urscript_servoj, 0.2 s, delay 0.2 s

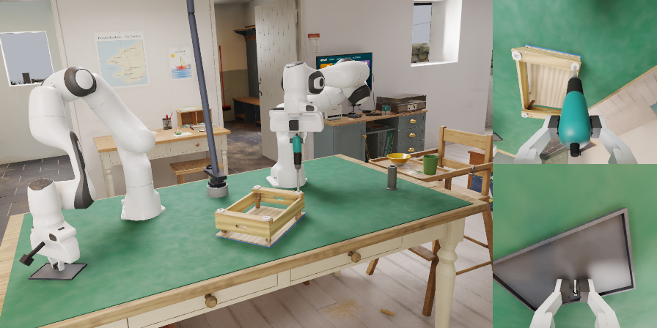R joints -76 31 24 137 -41 18 39, 394 -695 15, 1 0 -100, -81 -58 -1, 11. L joints -76 69 116 142 -57 88 -152, 422 192 308, 0 0 -100, 68 73 0, 35. Camera 1746 -580 650, -89 37 -27, 40 91 -6
servoj([-1.3189, 0.5386, 0.4152, 2.3951, -0.7091, 0.3146, 0.6760]) # right
rq_move(220) # right
servoj([-1.3299, 1.2058, 2.0320, 2.4858, -0.9939, 1.5352, -2.6598]) # left
rq_move(145) # left

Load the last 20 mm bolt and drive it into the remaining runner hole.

servoj([-1.3322, 1.2071, 2.0256, 2.4881, -1.0003, 1.5318, -2.6620]) # left
rq_move(176) # left
